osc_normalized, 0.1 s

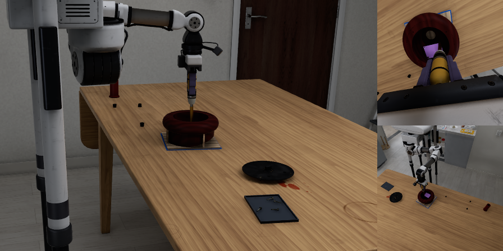R 607 323 951, 1 1 -100, -18 -98 -1, 29. Base. Camera 17 -1279 1347, 33 90 -29, 94 -33 3

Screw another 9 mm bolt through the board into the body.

[-0.004, 0.001, 0.017, 0.000, 0.000, 0.000, 0.69, 0.000, 0.000, 0.000]
